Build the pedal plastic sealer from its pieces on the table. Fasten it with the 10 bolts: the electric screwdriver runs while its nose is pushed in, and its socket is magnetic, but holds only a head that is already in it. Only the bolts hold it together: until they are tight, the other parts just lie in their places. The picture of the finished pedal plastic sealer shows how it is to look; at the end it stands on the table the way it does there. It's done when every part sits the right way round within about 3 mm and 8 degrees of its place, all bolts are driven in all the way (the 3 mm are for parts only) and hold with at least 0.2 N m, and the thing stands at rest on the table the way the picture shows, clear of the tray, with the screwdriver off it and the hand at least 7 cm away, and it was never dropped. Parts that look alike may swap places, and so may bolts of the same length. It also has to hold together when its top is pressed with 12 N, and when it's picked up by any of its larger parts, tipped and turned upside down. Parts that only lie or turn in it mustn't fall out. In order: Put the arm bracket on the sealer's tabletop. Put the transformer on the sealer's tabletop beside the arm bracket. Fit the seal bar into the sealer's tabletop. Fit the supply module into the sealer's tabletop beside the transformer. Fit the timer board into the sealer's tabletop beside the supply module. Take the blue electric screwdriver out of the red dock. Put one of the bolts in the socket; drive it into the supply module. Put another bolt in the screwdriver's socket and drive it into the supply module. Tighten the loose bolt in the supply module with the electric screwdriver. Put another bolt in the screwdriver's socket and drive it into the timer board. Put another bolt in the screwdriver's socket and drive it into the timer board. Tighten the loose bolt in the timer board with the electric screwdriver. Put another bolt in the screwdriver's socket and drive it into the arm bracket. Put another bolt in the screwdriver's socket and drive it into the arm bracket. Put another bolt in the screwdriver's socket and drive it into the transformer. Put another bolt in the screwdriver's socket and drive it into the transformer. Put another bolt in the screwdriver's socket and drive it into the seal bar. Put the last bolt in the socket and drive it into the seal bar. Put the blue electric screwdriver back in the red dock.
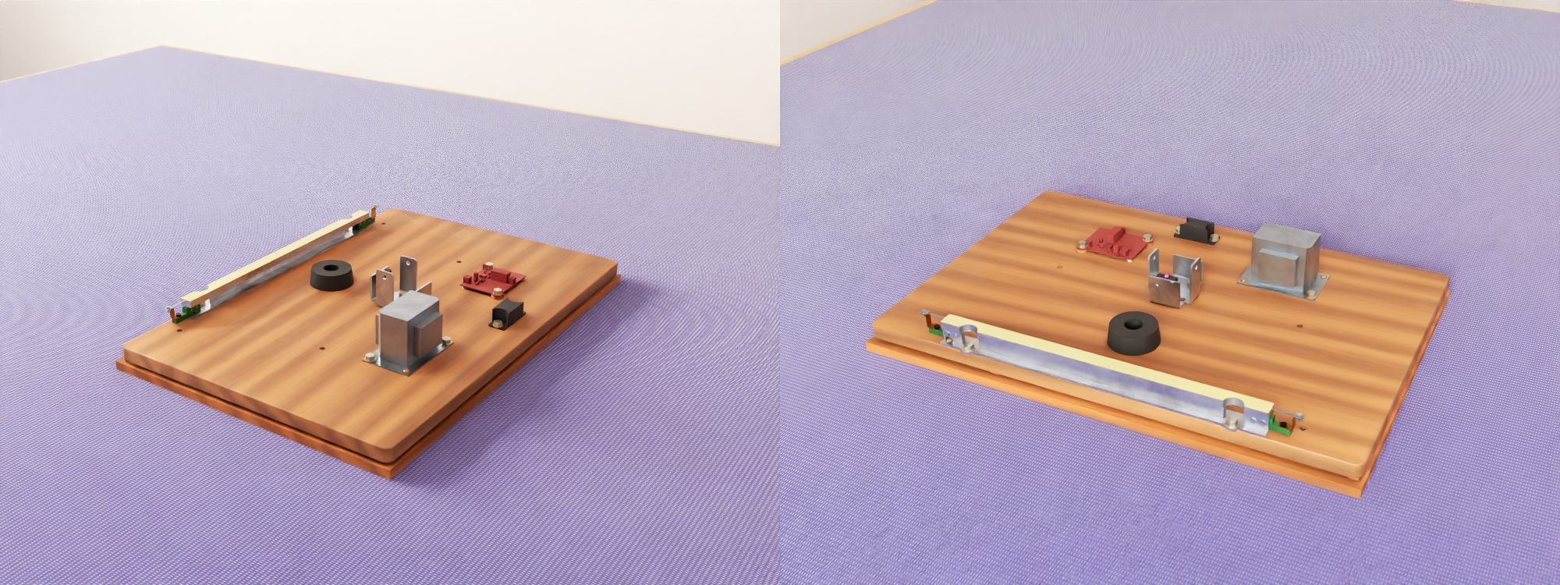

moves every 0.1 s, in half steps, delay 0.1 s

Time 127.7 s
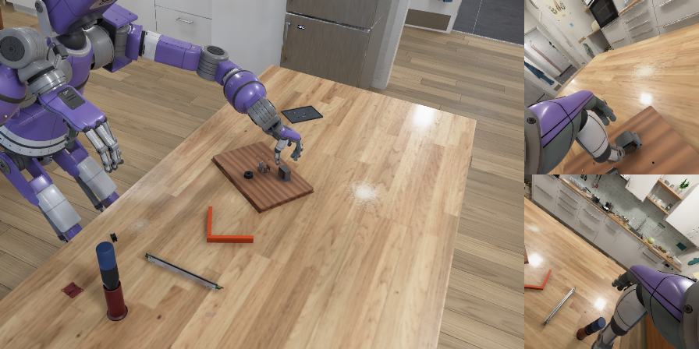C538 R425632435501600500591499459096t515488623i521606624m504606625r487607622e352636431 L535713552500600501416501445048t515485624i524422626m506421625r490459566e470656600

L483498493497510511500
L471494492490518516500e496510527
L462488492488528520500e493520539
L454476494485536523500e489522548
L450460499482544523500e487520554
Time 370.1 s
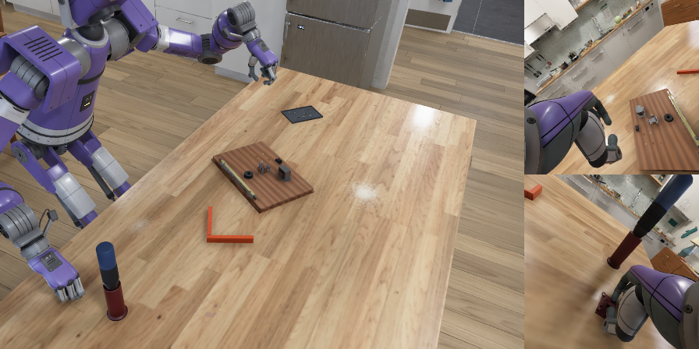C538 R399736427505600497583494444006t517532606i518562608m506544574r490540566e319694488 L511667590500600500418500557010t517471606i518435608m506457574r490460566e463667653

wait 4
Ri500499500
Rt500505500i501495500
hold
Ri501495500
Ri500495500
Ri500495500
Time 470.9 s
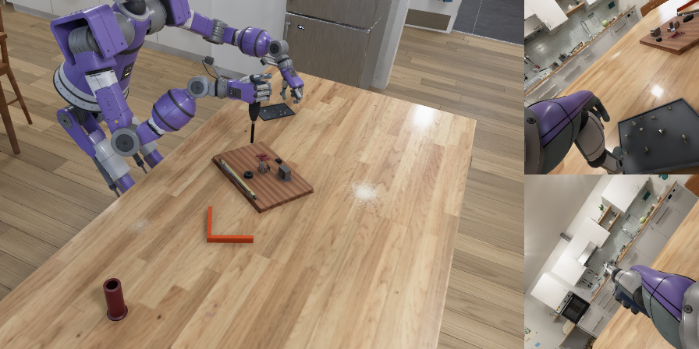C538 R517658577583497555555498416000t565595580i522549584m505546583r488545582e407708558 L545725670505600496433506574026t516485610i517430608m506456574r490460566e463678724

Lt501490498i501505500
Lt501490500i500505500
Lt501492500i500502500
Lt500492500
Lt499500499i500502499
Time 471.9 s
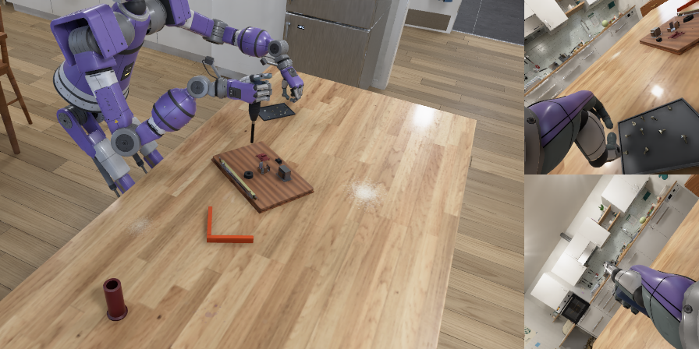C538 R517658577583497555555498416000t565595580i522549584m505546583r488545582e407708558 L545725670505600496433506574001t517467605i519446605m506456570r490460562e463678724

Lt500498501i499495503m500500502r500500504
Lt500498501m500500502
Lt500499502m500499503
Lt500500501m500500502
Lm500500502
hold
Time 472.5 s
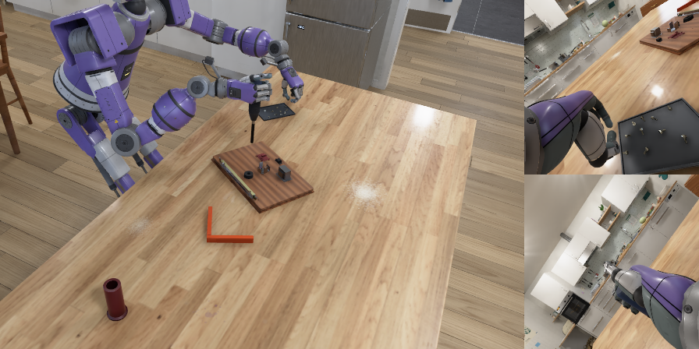C538 R517658577583497555555498416000t565595580i522549584m505546583r488545582e407708558 L545725670505600496433506574002t518465606i518441608m506456574r490460566e463678724

Lm500500501
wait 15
L498508496500504500500
L495520494500510500500
L488534490500516500500
L486540489500518500500
L486540489500516500500
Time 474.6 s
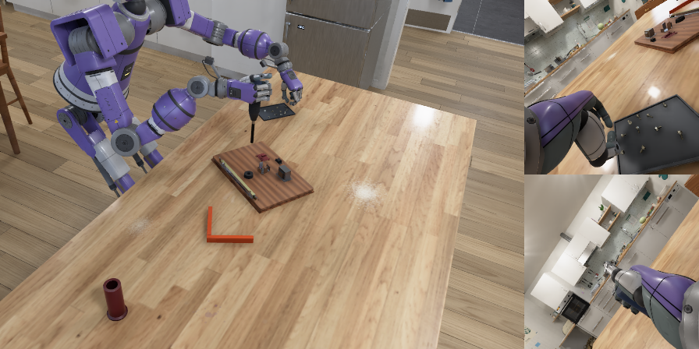C538 R517658577583497555555498416000t565595580i522549584m505546583r488545582e407708558 L544730669504600495440506579002t518465606i518441608m506456574r490460566e462680722

L491530496
L496520497
L500510500
L500504500
hold
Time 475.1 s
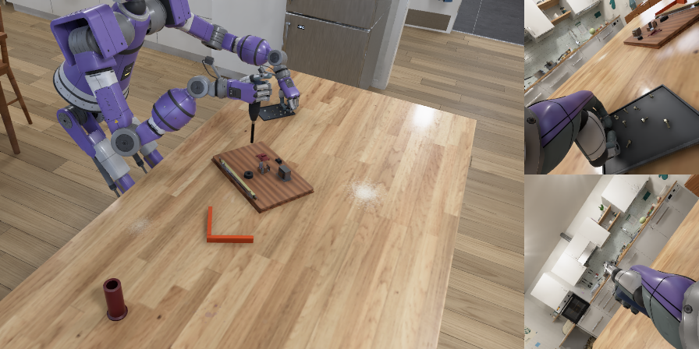C538 R517658577583497555555498416000t565595580i522549584m505546583r488545582e407708558 L542736668504600495444506583001t518465606i518441608m506456574r490460566e462682721

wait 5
Lt500499501i500502500
Lt500496501i501505500
L500504500t500496500
Li501505500
Li500504500
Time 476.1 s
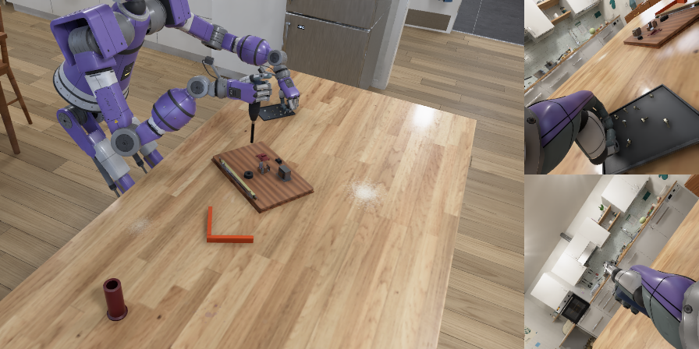C538 R517658577583497555555498416000t565595580i522549584m505546583r488545582e407708558 L542736668504600495444506582000t518461606i519446608m506456574r490460566e462682721

Lt500499500
Lt500502500i499500500
Lt500499499i500502499r500500499
Lt501497498i501504498m500500497r500500497
L501504502
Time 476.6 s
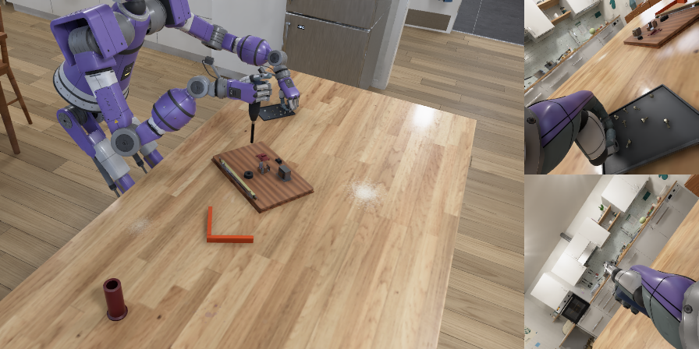C538 R517658577583497555555498416000t565595580i522549584m505546583r488545582e407708558 L542736668504600495444506582000t518461605i519448607m507456573r490460565e462682721

Lm500500497r500500497
L498504501t500496498m500500497r500500497
Lm500500497
L498504501500502500500m500500497r500500497e497510495
Lm500500497r500499497
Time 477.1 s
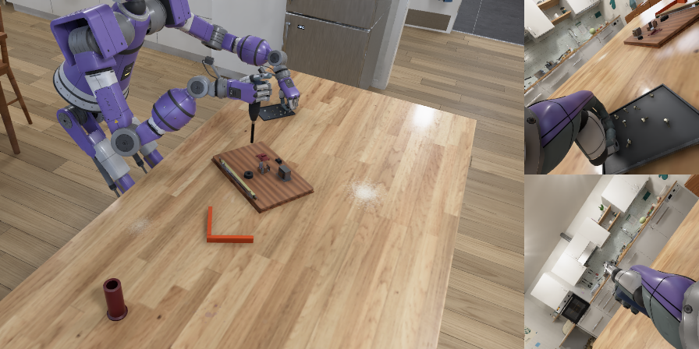C538 R517658577583497555555498416000t565595580i522549584m505546583r488545582e407708558 L543736668504600495444507583000t518461605i520449607m507456568r490460561e462683720

Lm500500497
R500498500 Lm500500497r500499497
Lm500500497r500499498
Lm500499498
Lm500499498r500499499
Lr500499499
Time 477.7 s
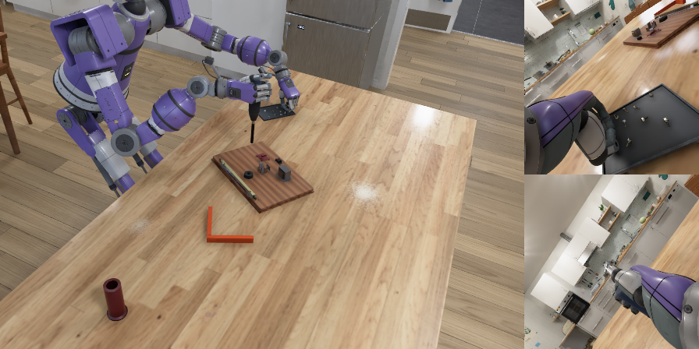C538 R517658577583497555555498416000t565595580i522549584m505546583r488545582e407708558 L542736668504600495445507583000t518461605i520449607m507455563r490457556e462684720

hold
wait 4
R503496505e504496494 L500500500
R505494513501498502500e509492491 L498494501
R512490528e520488490 L499482498499502498500
R516488541498496501500e529484492 L499470494498506496500
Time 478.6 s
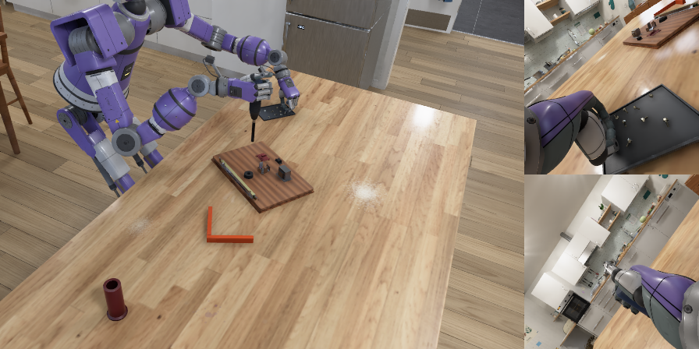C538 R518657580583497556556499417000t565595580i522549584m505546583r488545582e409707557 L542735668504600495445507583000t518461606i520449607m507455562r490457556e462683721

R523484553498494501500e539478489 L499456485501514493500
R525480561498492501500e546472488 L498446479501522488500
R527478567499492503500e552464487 L495440473501530484500
R529478570499494503500e554466499 L493440468499536480500
R528480571498494501500 L491440464500540478500
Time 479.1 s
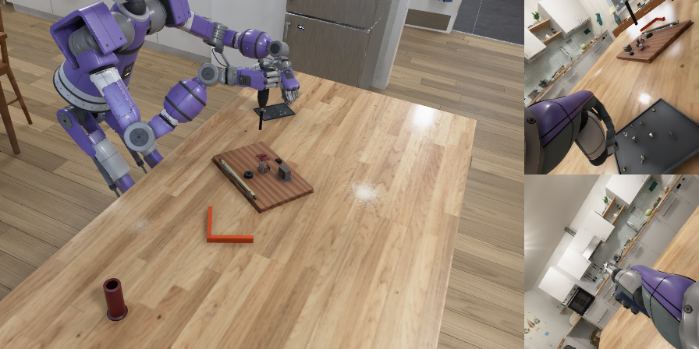C538 R525653596580497560560499420000t565595580i522549584m505546583r488545582e421700556 L542721662515599493465512593000t518461606i520449607m507455562r490457556e464679722

R527484570498492501500e544484534 L490442467500540478500
R527486570500492500500e540484538 L488438468502540477500
R528490569501492502500r500499497 L488438468501540475500
R529494575499492503500e536482540 L487438471500542473500
R529498575498492501500e539472527 L485442474500540473500
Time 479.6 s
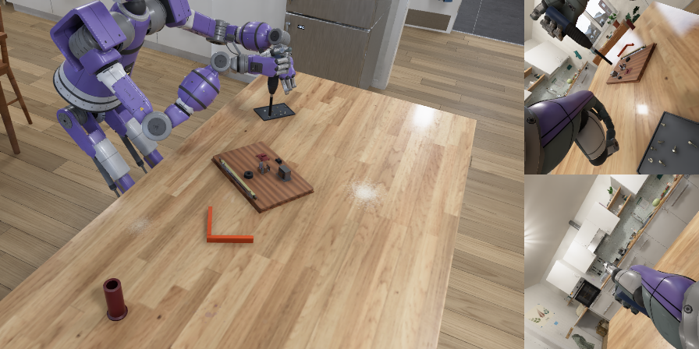C538 R533650614575497566566499425000t565595580i522549584m505546583r488544582e431696566 L539705653532593485503515599000t518461606i520449607m507455562r490457556e466677721

R529498575498492501500e542462512 L484442477500538473500
R530498572498494501500e545454509 L481442476500538473500
R529500566498494501500e542454508 L480444479501540470500
R523500553498494501500e533460508 L479444481501538470500
R516500539e525468505 L477446482501538470500
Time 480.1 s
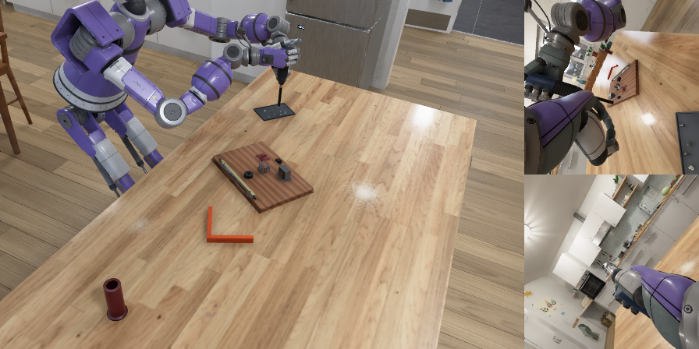C538 R540650632571497570570498429000t565595580i522549584m505546583r488544582e441686570 L535690647548583471540508591000t518461606i520449607m507455562r490457556e468674721

R510498524499498503500e519476502 L477446481501536470500
R505498511 L475450481501536470500
R502498504 L472452485501536470500t501496498
L472452485500536469500
L471452488498536470500
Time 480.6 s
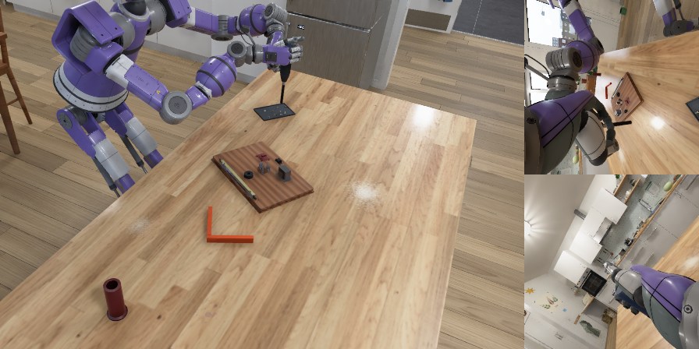C538 R541650636570497571571499430000t565595580i522549584m505546583r488544582e443683570 L529677642557569455567493574000t518461606i520449607m507455562r490457556e470672721

Re503492492 L472454490500536469500
Re504488487 L473454491500534469500
Re506486486 L470456490500534469500
Re506486486 L469458491500534469500
R499498498 L469460491500534469500
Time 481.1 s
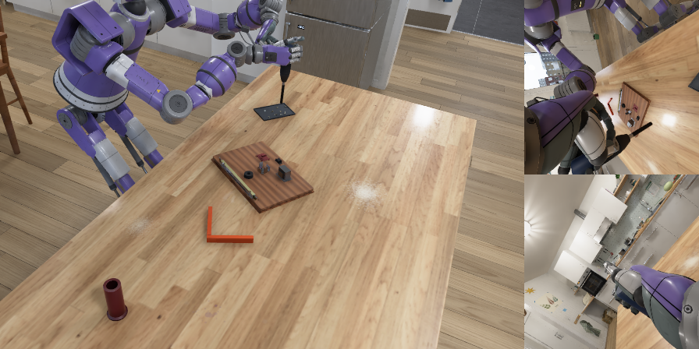C538 R541650636570497571571499430000t565595580i522549584m505546583r488544582e444681568 L522664639557552436582472550000t518461606i520449607m507455562r490457556e472670721

L469462491500534469500
Re503492492 L470468495501530470500
R500498500e503486489 L473472496501526475500
R500496500 L479480498500520482500
L485486497500514487500
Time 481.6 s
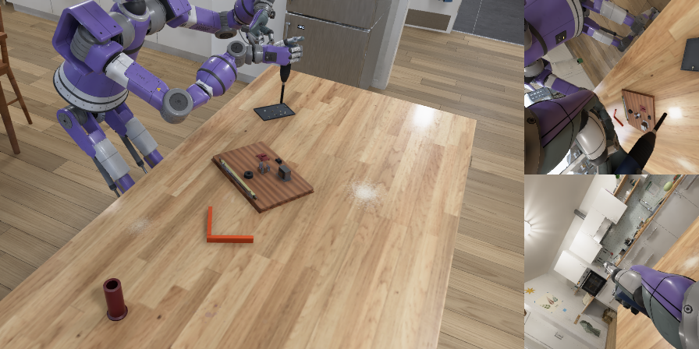C538 R541650635570497571571499430000t565595580i522549584m505546583r488544582e445679567 L514656637550539423582452529000t518461606i520449607m507455562r490457556e473668720

L491494500501508493500
hold
hold
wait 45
L500504500498500501500
L498510501496498502500
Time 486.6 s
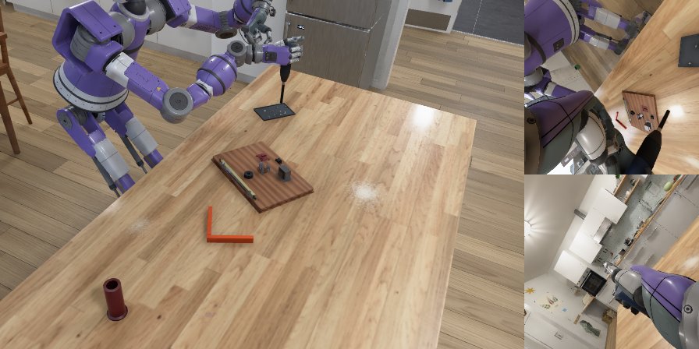C538 R541650635570497571571499430000t565595580i522549584m505546583r488544582e445679567 L513655637549538421582449526000t518461606i520449607m507455562r490457556e473669720

L498520501493496504500
L498530501488496504500
L498538501488496506500
L498540501488494506500
L497540499488494506500
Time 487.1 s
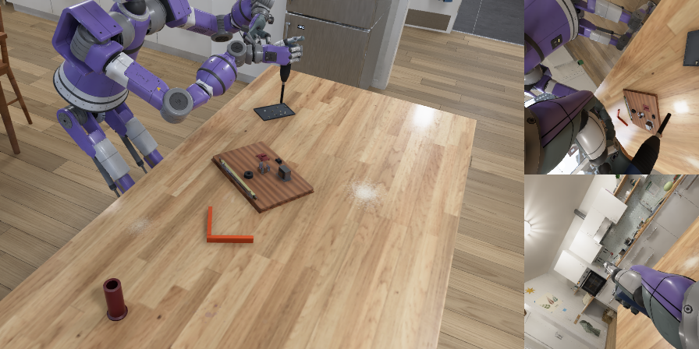C538 R541650635570497571571499430000t565595580i522549584m505546583r488544582e445679567 L513662637550533420583455533000t518461606i520449607m507455562r490457556e466676722

L497542499488494506500
L497544499486494507500
L496542500486494507500
L497542499488494506500
L499540498488494506500
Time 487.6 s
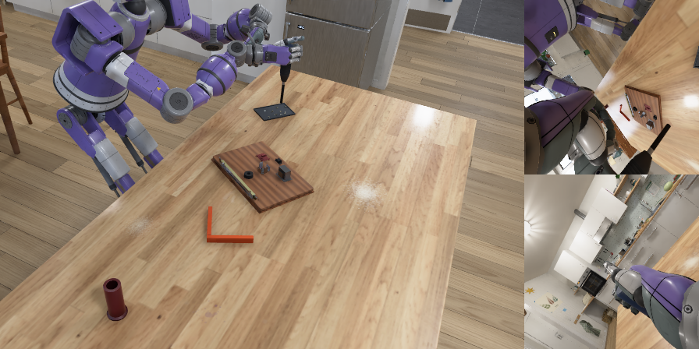C538 R541650635570497571571499430000t565595580i522549584m505546583r488544582e445679567 L512672637552526419583465542000t518461606i520449607m507455562r490457556e457686721

L501542493486494507500
L502542486484494508500
L503540476484492508500
L504538469484492508500
L506534463486494507500
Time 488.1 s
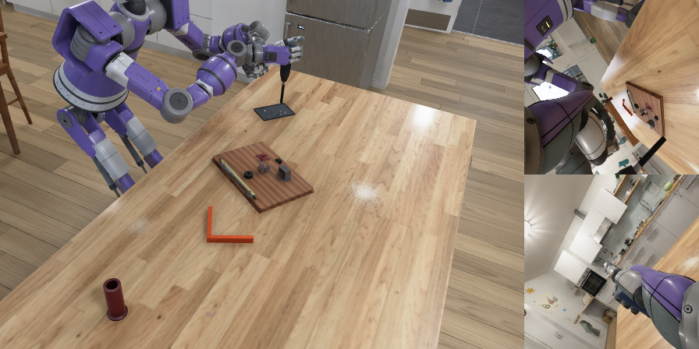C538 R541650635570497571571499430000t565595580i522549584m505546583r488544582e445679567 L513683633556519419583477551000t518461606i520449607m507455562r490457556e450696716

L508530458486494507500
L510526454486494507500
L509524455488494506500
L509526455486494507500
L508526453486492507500
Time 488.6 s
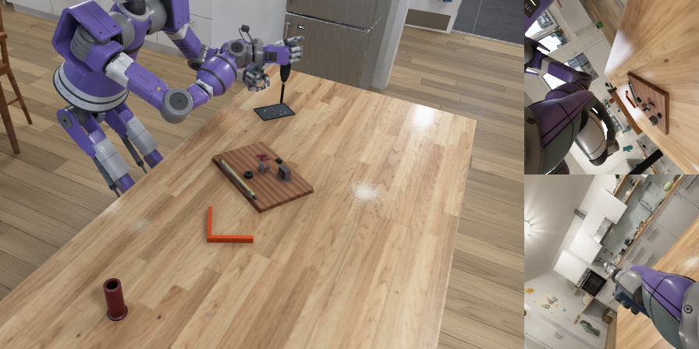C538 R541650635570497571571499430000t565595580i522549584m505546583r488544582e445679567 L515690622559513420581489558000t518461606i520449607m507455562r490457556e448704706

L509526455486492507500
L509524460487494505500
L509522464489496505500
L506516472491496505500
L503510483
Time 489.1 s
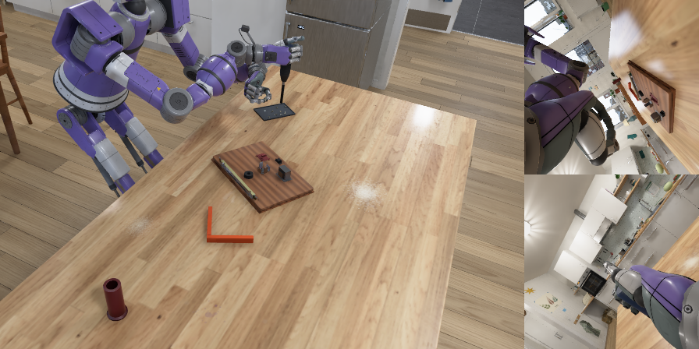C538 R541650635570497571571499430000t565595580i522549584m505546583r488544582e445679567 L518696611562507422578501562000t518461606i520449607m507455562r490457556e446709696

L501504493
hold
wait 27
L500500500
L504502495
L510504488
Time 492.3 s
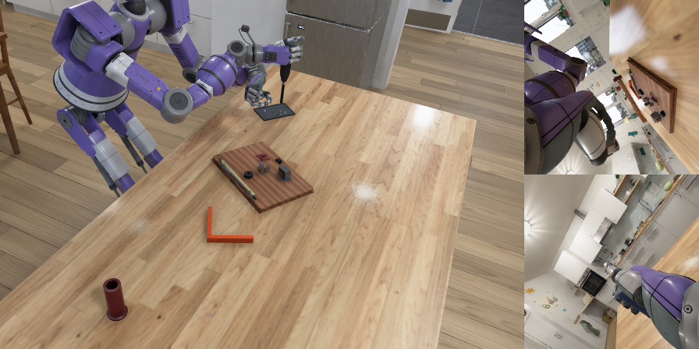C538 R541650635570497571571499430000t565595580i522549584m505546583r488544582e445679567 L518697610563506423578502563000t518461606i520449607m507455562r490457556e446709695

L517506476
L522508468
L526508464
L528510463
L528510468
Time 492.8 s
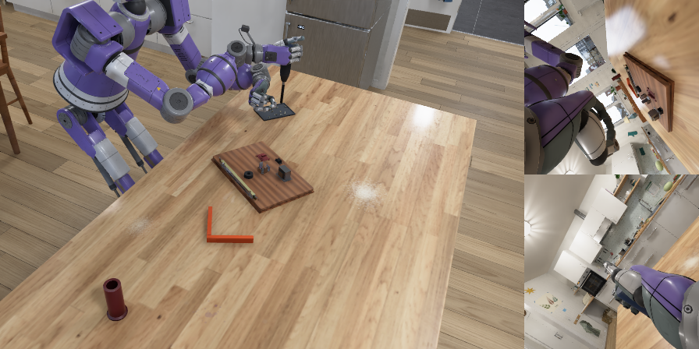C538 R541650635570497571571499430000t565595580i522549584m505546583r488544582e445679567 L523699603563506422578502563000t518461606i520449607m507455562r490457556e451709688

L525510469
L519506477
L512502485
hold
L502500499
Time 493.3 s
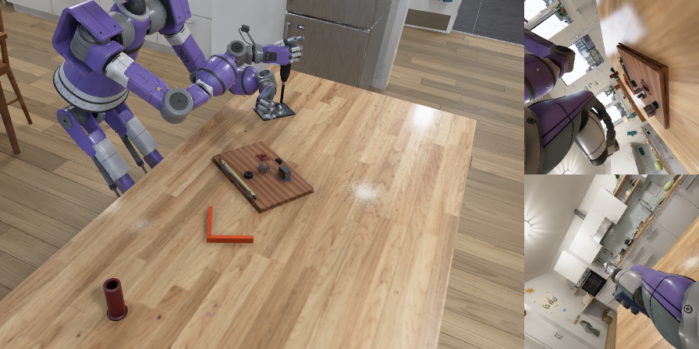C538 R541650635570497571571499430000t565595580i522549584m505546583r488544582e445679567 L529700597563506422578502563000t518461606i520449607m507455562r490457556e455708683

hold
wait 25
L496502505
L487506514501498502500
L475512526502496504500
L464518539502494504500e459510543
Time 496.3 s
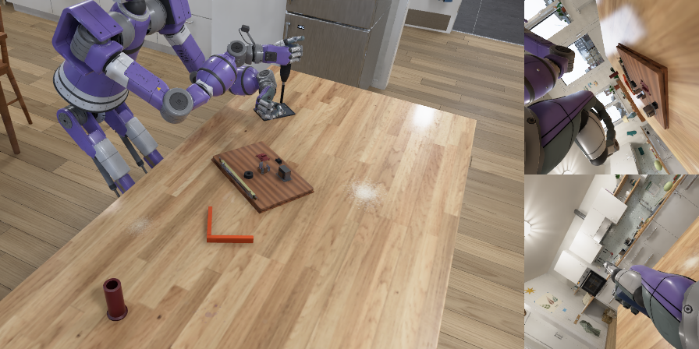C538 R541650635570497571571499430000t565595580i522549584m505546583r488544582e445679567 L527701599564507423577502564000t518461606i520449607m507455562r490457556e452709686

L462520544504494503500
Ri500499496 L472520546505492504500
L491518547505492504500
L513514547505492504500
Ri500499495 L531508547505492504500
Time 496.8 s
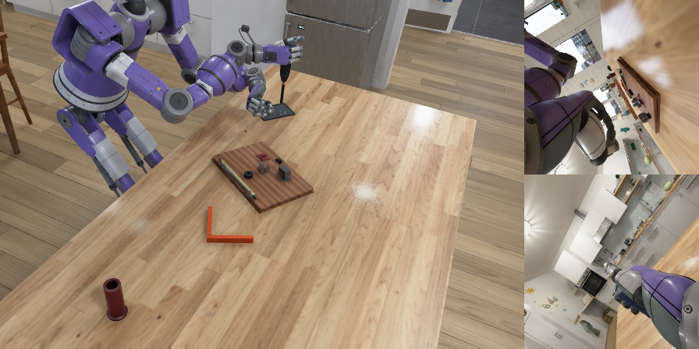C538 R541650635570497571571499430000t565595580i522548584m505546583r488544582e445679567 L521706611568512428572502569000t518461606i520449607m507455562r490457556e444710696

Rm500500495r500499497 L540506547505492506500
L542504543505492504500
L539500541505492504500
Rm500500495r500499496 L528496528504494503500
L516488514
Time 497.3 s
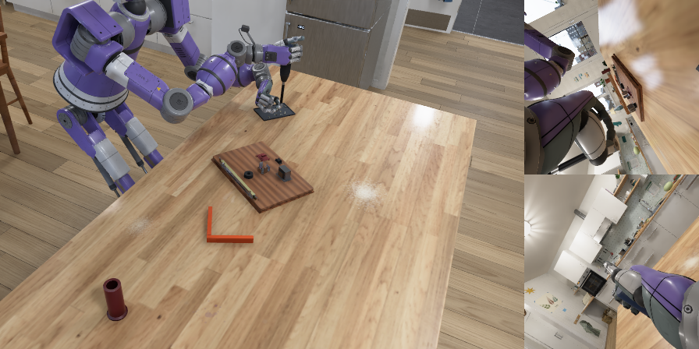C538 R541650635570497571571499430000t565595580i522548584m505545582r488544582e445679567 L531708622572518433567503574000t518461606i520449607m507455562r490457556e448707699

L507488505
Rm500500495 L501488502
L500492500
L500496500
hold
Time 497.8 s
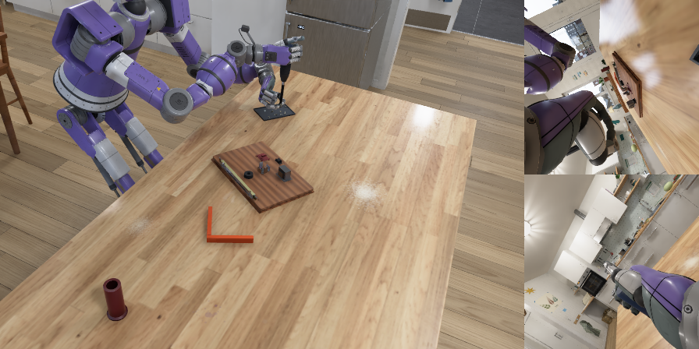C538 R541650635570497571571499430000t565595580i522548583m505545582r488543580e445679567 L533705623573519434567502574000t518461606i520449607m507455562r490457556e449706700

Rr500499497
Rm500500495
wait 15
L500498500501500502500
L500494500
L502494499
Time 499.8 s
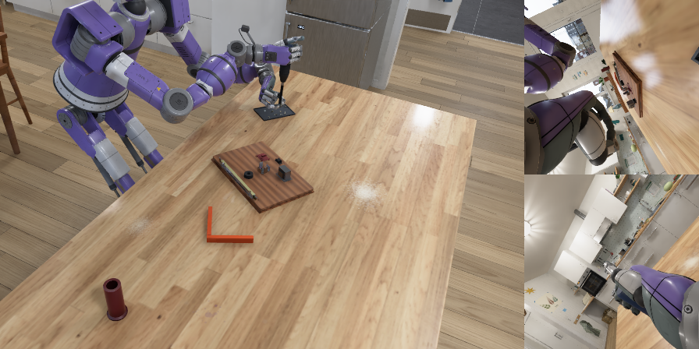C538 R541650635570497571571499430000t565595580i522548583m505544581r488543580e445679567 L533705623573519434567503574000t518461606i520449607m507455562r490457556e449706700

L502494499
hold
hold
L501500502
L499500503
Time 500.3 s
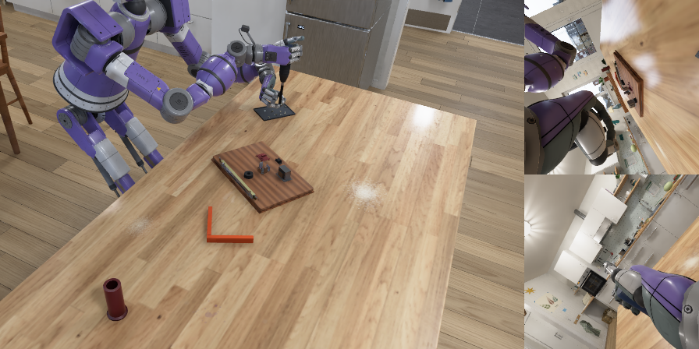C538 R541650635570497571571499430000t565595580i522548583m505544581r488543580e445679567 L533704623573519434567503574000t518461606i520449607m507455562r490457556e450706700

hold
hold
L497498499
hold
L497500499
L499500498
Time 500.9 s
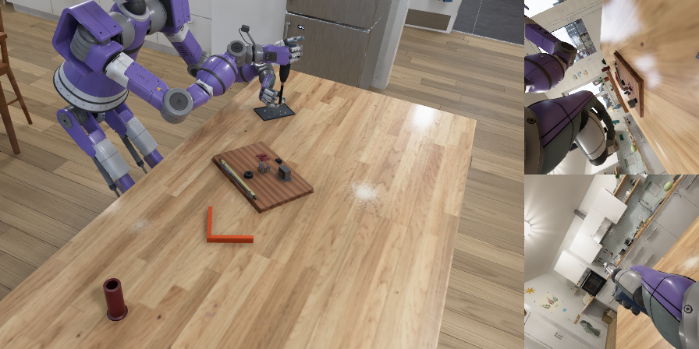C538 R541650635570497571571499430000t565595580i522548583m505544581r488543580e445679567 L533704623573519434567503574000t518461606i520449607m507455562r490457556e449706700

hold
L501498497
hold
hold
L502500499
hold
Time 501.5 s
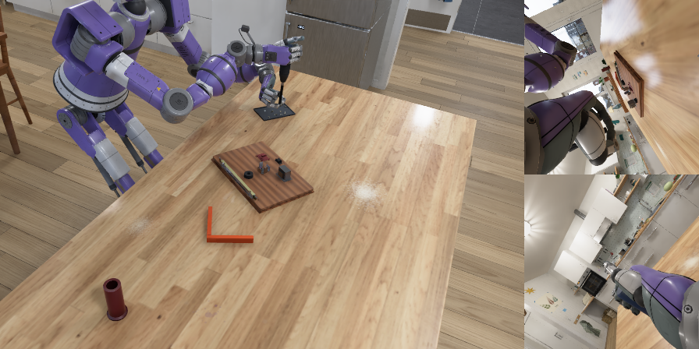C538 R541650635570497571571499430000t565595580i522548583m505544581r488543580e445679567 L533704623573519434567503574000t518461606i520449607m507455562r490457556e450706700

L503500501
hold
L499498503
L499498503
L499500503
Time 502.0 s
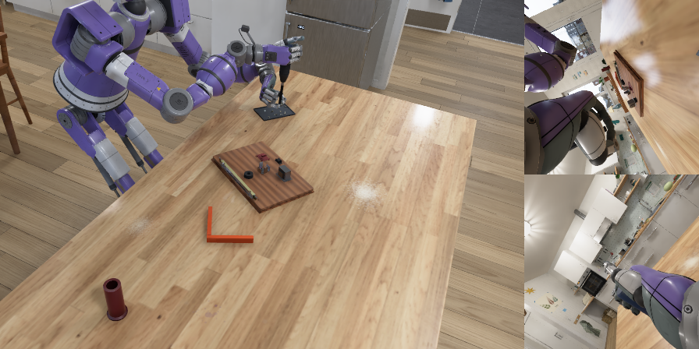C538 R541650635570497571571499430000t565595580i522548583m505544581r488543580e445679567 L533704623573519434567503574000t518461606i520449607m507455562r490457556e450706700

hold
L498500501
L496498502
hold
L497500499
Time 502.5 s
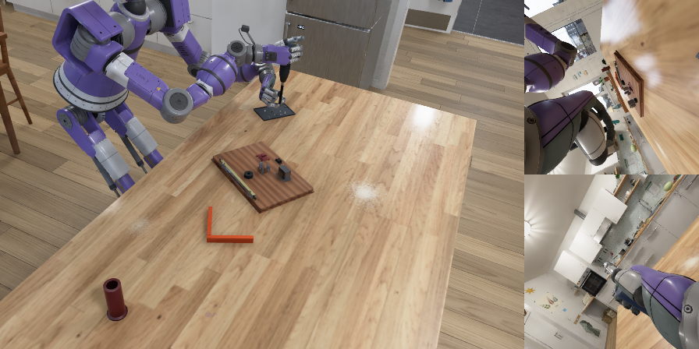C538 R541650635570497571571499430000t565595580i522548583m505544581r488543580e445679567 L533704623573519434567503574000t518461606i520449607m507455562r490457556e450706700

L501500497
L501500497
hold
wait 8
Lt501494497i501504498
L500502500
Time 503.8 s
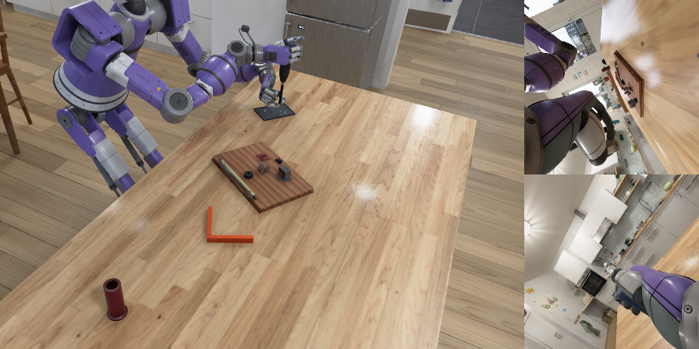C538 R541650635570497571571499430000t565595580i522548583m505544581r488543580e445679567 L533704623573519434567503574000t518461606i520449607m507455562r490457556e450706700

L499504498i501505497
Lt501494497i500505497
hold
hold
hold
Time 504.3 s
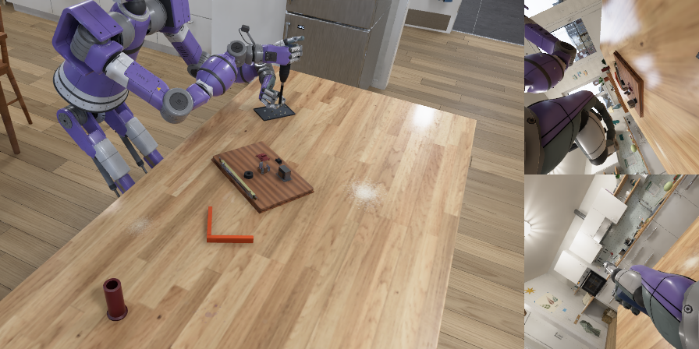C538 R541650635570497571571499430000t565595580i522548583m505544581r488543580e445679567 L533704623573519434567503574000t518461606i520449608m507455562r490457556e450706700

hold
hold
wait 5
L500500500500498500500
L500498500500492500500
L500496500500488500500
